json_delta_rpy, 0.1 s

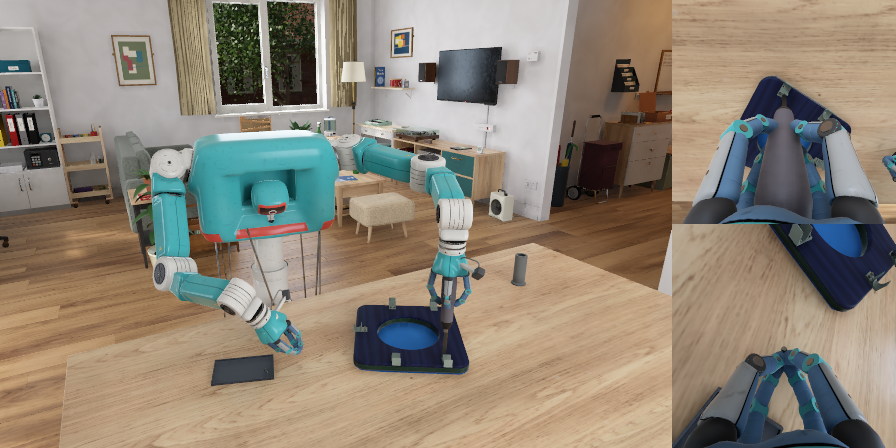R 466 -14 43, -1 63 -78, 97 -17 -14, 0, tips 0 -4 123, 5 0 123, 0 6 123, -6 0 123. L 605 322 186, -1 0 -100, 82 -57 -1, 22, tips 0 17 122, 18 0 122, 0 -18 122, -17 0 122. Base. Camera 1446 -210 703, -91 28 -32, 30 95 -2

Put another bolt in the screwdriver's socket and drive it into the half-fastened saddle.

{"right": {"position": {"x": 0.1, "y": 6.1, "z": -0.6}, "rotation": {"roll": 0.8, "pitch": 4.9, "yaw": -5.6}}, "left": {"grip": 0.05}}
